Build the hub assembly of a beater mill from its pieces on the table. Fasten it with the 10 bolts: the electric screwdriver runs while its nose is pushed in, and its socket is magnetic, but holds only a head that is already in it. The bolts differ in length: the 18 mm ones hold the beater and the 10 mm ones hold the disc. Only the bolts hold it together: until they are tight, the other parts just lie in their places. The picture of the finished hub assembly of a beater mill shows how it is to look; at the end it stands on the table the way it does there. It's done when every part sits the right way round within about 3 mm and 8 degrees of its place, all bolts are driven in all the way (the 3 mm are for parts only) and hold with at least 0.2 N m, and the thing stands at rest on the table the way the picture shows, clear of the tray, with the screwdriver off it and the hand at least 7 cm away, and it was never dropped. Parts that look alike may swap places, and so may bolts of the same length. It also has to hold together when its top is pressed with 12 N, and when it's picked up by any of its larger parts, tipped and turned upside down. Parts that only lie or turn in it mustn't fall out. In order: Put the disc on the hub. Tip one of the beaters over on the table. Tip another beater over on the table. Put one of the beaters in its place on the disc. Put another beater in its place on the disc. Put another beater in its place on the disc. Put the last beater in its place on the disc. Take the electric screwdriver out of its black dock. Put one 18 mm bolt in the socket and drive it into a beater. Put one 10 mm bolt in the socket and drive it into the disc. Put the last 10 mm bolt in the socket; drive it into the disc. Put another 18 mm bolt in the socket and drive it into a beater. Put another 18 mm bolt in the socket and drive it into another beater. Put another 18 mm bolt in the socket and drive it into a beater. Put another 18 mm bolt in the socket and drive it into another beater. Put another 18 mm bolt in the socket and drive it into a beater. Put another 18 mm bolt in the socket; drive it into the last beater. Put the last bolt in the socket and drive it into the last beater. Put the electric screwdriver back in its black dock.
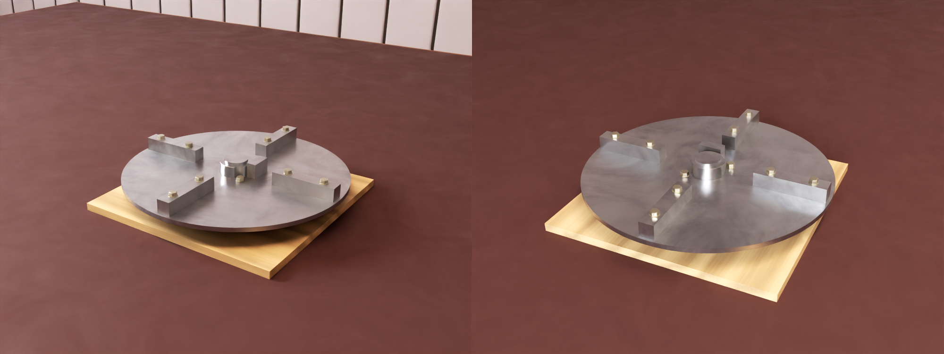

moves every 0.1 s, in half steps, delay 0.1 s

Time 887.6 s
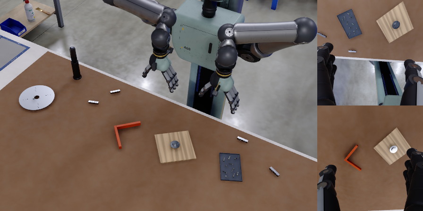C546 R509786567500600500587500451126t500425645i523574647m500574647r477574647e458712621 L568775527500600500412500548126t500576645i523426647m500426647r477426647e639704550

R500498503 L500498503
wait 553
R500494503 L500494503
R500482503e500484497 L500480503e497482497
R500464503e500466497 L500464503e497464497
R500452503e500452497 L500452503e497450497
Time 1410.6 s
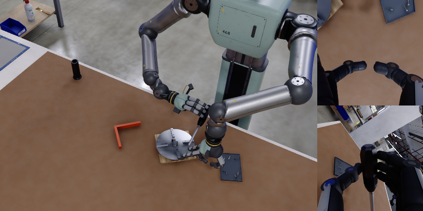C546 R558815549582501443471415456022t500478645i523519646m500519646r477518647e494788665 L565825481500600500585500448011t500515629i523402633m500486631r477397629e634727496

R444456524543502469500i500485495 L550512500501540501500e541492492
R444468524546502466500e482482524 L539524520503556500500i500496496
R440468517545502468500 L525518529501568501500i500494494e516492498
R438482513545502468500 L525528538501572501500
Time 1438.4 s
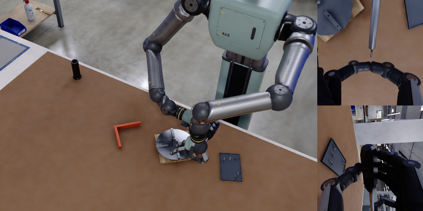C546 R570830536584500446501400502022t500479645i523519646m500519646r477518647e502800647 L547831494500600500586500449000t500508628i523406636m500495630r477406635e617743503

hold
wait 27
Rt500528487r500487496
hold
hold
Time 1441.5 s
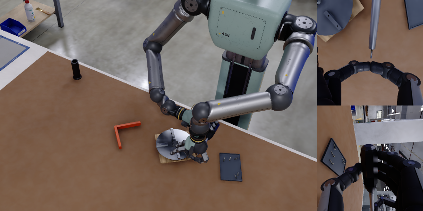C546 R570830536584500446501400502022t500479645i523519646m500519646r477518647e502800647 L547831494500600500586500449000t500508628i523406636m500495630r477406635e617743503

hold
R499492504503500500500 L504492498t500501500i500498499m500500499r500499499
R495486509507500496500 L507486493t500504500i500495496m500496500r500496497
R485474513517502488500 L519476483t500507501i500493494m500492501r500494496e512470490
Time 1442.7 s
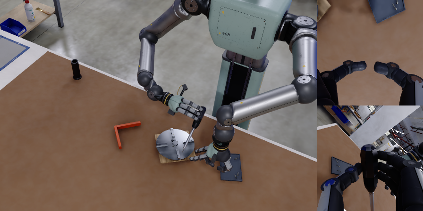C546 R550810541582501443465423447022t500479645i523519646m500519646r477518647e495793658 L570825479500600500580500440012t500516629i523398629m500486631r477399631e638725495

R432468493545502471500 L527512523500566500500
R425474489546502469500 L525512532500576500500
R422478486546504469500 L522512538500578500500e508486500
R426488482543504469500 L521512536501576501500
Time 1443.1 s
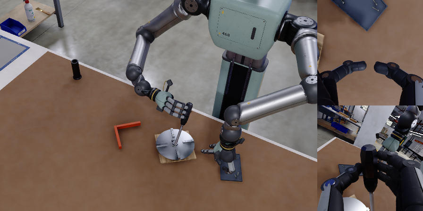C546 R534804539582503443449456426022t500479645i523519646m500519646r477518647e491790655 L576828484499600501541501409012t500516629i523398629m500486631r477399631e642723494

R427496480542502471500 L521510536503578500500e510500498
R440504482536502477500 L521510536501576499500
R452510484528502482500 L519514538500578500500
R472512492517500488500 L518512539500578500500
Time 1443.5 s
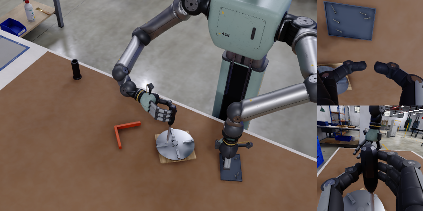C546 R519805534581504442442490419022t500479645i523519646m500519646r477519647e487787647 L579831492501600502484502401012t500516629i523398629m500486631r477399631e644722494

R489508497508500494500 L516508538500576500500e493486502
R499504501 L519508538501578499500
L519512538501578499500
L521514536503578500500
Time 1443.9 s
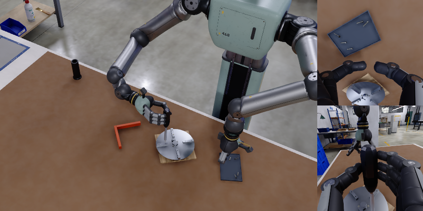C546 R516807534581504442442497418022t500479645i523519646m500519646r477519647e486787645 L583833500502600501432502427012t500516629i523398629m500486631r477399631e643720494

L519514535501578501500
L518514534500576500500e497506500
L519512535500578500500
L522512535501578499500e506520497
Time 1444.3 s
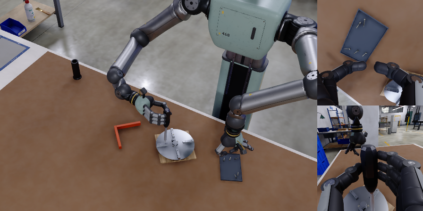C546 R516807534581504442442497419022t500479645i523519646m500519646r477519647e486787645 L586836506503600501405503470012t500516629i523398629m500486631r477399631e642720494

R503496500 L523510536500580500500e506522497
Re498498493 L523514536499578499500
L521516533499572499500e497520500
L516522529500558500500e504532498
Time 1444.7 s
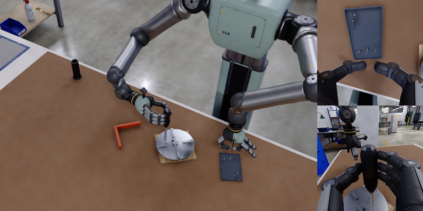C546 R516807533581504442442497418022t500479645i523519646m500519646r477519647e486786645 L590839514503600499404504528012t500516629i523398629m500486631r477399631e643723494

L512528520500544500500
L512542514500528500500
L507552507500512500500
L504552501
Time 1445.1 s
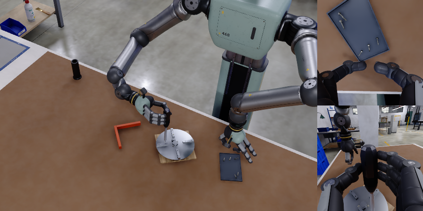C546 R516807534581504442442497419022t500479645i523519646m500519646r477519647e486787645 L592846519504600498419504559012t500516629i523398629m500486631r477399631e642729494

L501548501
L500536500e503540503
L503522500e511536503
L503510500
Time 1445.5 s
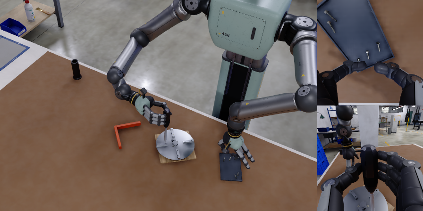C546 R516807533581504442442497419022t500479645i523519646m500519646r477519647e486787645 L592857519504600498420504560012t500516629i523398629m500486631r477399631e642739495

hold
L501500501
hold
hold
